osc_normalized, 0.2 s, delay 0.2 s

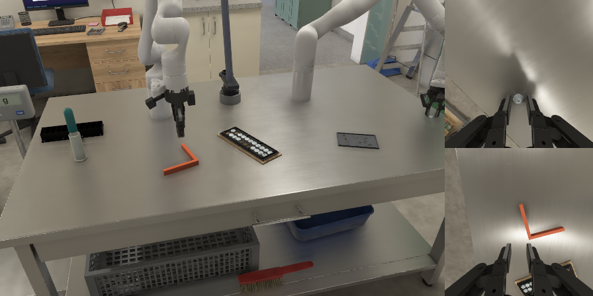R 519 -286 181, 0 0 -100, -100 0 0, 26. L 374 793 25, 0 0 -100, -59 -81 0, 26. Camera 1579 -364 778, -82 17 -54, 21 98 -2

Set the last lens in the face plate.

[0.000, 0.000, 0.000, 0.000, 0.000, 0.000, 0.40, 0.000, 0.000, 0.000, 0.000, 0.000, 0.000, 0.53]
